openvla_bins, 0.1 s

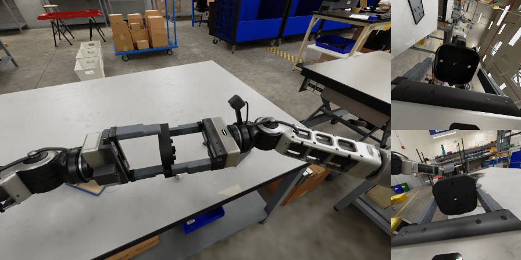R -44 39 352, -98 15 -16, -22 -65 73, 93. L -74 44 346, 98 -15 16, -1 -75 -67, 110. Base. Head -12 42. Camera 1223, 0 -74 -67

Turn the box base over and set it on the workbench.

128 128 128 128 128 128 185 131 128 128 128 128 128 255 128 128 128 128 128
